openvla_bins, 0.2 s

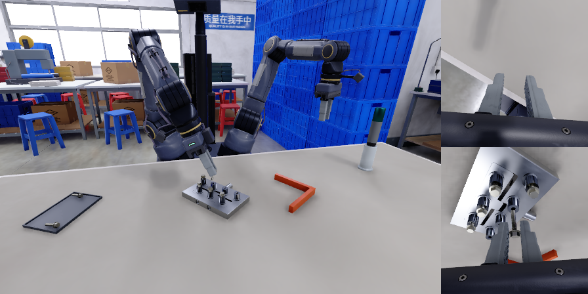R -24 64 641, 42 85 31, 3 -35 94, 14. L 385 -112 841, -1 94 35, -72 24 -65, 25. Base. Camera 369, 0 -93 -36

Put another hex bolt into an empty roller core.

130 130 129 128 128 128 1 128 128 128 128 128 128 59 128 128 128
